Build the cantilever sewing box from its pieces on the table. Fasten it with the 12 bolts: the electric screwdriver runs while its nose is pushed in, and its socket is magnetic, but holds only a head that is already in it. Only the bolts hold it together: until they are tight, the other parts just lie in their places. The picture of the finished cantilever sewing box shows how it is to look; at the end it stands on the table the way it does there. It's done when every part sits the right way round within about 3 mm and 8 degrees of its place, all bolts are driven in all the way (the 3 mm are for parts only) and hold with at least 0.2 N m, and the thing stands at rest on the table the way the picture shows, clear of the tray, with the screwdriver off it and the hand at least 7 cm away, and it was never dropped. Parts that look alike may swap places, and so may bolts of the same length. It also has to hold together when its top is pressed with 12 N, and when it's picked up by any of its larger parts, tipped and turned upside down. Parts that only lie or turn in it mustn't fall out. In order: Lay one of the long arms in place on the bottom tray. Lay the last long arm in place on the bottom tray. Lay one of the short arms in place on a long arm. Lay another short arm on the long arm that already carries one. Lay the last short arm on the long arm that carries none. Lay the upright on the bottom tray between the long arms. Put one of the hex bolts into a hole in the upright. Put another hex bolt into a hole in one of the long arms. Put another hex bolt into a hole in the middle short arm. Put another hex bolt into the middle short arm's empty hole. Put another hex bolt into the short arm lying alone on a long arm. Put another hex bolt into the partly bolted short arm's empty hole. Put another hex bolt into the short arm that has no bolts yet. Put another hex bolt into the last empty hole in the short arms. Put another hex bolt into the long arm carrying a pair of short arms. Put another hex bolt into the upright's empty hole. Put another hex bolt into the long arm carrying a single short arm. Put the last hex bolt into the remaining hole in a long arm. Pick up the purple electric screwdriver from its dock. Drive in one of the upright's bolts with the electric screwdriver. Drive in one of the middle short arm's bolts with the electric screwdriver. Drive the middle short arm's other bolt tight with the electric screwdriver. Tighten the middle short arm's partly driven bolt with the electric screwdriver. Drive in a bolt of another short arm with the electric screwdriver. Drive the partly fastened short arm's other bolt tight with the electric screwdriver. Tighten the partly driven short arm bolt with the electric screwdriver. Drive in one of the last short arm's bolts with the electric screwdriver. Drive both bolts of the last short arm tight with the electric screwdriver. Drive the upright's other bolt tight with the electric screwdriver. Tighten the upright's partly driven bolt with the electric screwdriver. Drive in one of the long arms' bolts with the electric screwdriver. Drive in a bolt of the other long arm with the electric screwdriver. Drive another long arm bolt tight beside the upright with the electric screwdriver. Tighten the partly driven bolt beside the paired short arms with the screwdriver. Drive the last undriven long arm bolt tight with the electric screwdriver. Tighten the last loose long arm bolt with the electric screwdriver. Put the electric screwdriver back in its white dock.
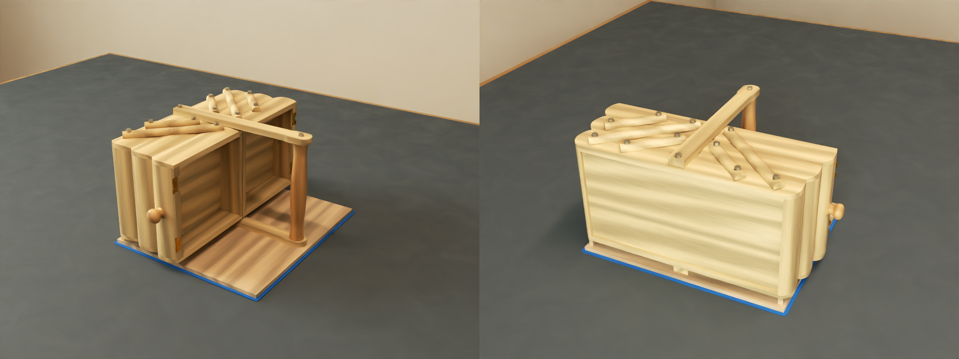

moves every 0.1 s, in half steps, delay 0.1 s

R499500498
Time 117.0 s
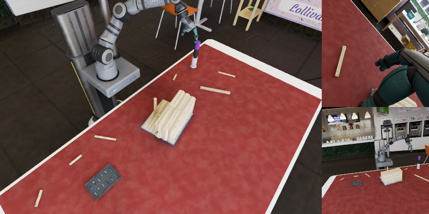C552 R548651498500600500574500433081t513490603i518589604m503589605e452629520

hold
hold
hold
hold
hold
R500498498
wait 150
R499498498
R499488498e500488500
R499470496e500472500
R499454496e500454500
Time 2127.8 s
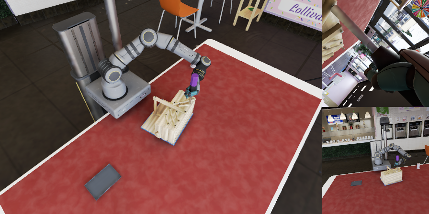C552 R535671405412512454547508412000t531555585i516529561m505528561e492636468

R500502498
Rt497507496
Rm499509486
hold
hold
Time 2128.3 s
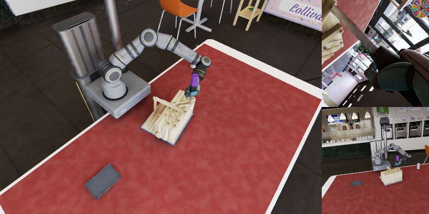C552 R535671405412512454547508412000t531555585i516529561m504528560e492636468

R499502498
hold
Rm501510486
hold
hold
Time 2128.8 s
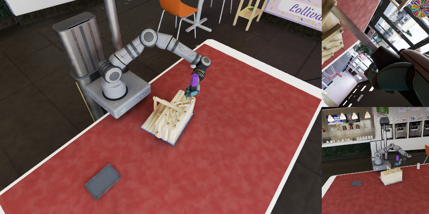C552 R535671405412512454547508412000t531555585i516529561m504528560e492636468

hold
hold
hold
hold
hold
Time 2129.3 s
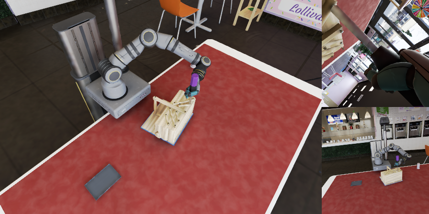C552 R535671405412512454547508412000t531555585i516529561m505528560e492636468

hold
hold
hold
hold
hold
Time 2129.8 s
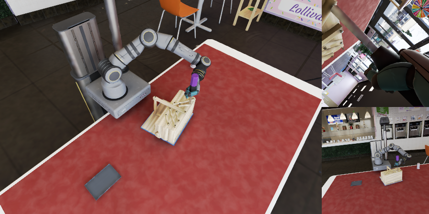C552 R535671405412512454547508412000t531555585i516529561m505528560e492636468

hold
hold
hold
hold
Ri501508482
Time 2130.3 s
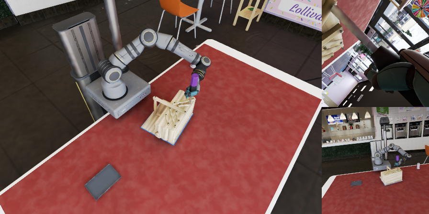C552 R535671405412512454547508412000t531555585i516529561m505528560e492636468

hold
hold
Rt498506496
hold
hold
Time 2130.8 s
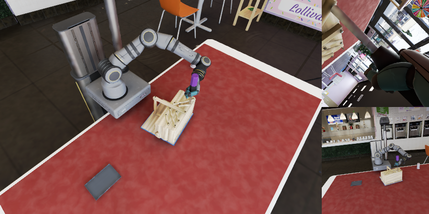C552 R535671405412512454547508412000t531555585i516529561m505528560e492636468

hold
hold
hold
Rm500510487
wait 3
Ri502508481
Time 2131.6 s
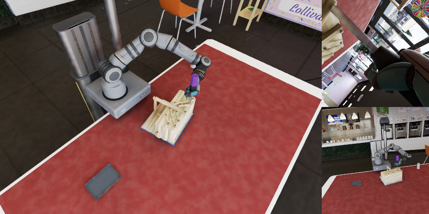C552 R535671405412512454547508412000t531555585i516529561m505528561e492636468

hold
hold
hold
hold
hold
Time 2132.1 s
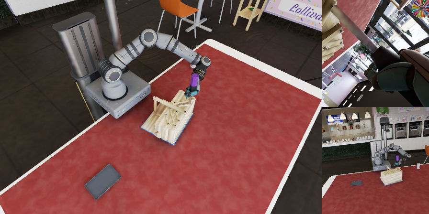C552 R535671405412512454547508412000t531555585i516529561m505528561e492636468

hold
hold
hold
hold
hold
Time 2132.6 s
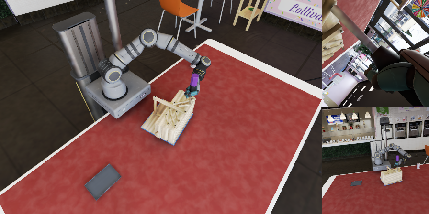C552 R535671405412512454547508412000t531555585i516529561m505528561e492636468

hold
Rt497507496
hold
hold
hold
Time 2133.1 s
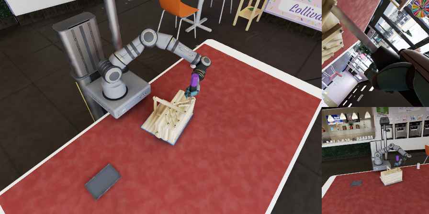C552 R535671405412512454547508412000t531555585i516529561m505528561e492636468

Rm500509486
hold
hold
hold
hold
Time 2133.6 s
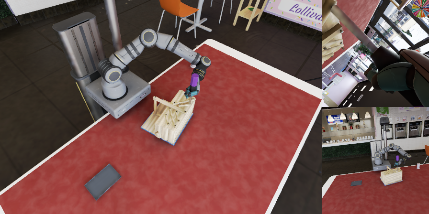C552 R535671405412512454547508412000t530555585i516529561m504528560e492636468

hold
hold
Ri502508482
hold
hold
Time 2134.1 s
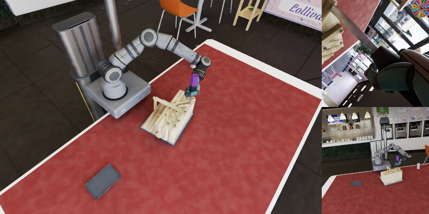C552 R535671405412512454547508412000t530555585i516529561m504528560e492636468

hold
hold
Rt498507496
hold
hold
hold
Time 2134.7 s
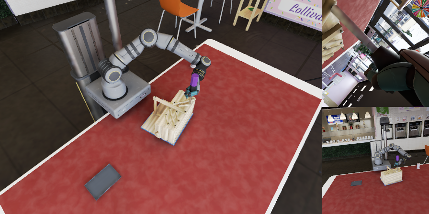C552 R535671405412512454547508412000t531555586i516529561m504528560e492636468

R499500498
R499496498
R498494500
R500494500
hold
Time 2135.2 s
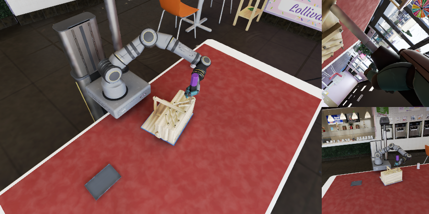C552 R535671406412512454547509412000t531555586i516529561m504528560e491636468

hold
R499494498
R499492498
R498490500
R498488500
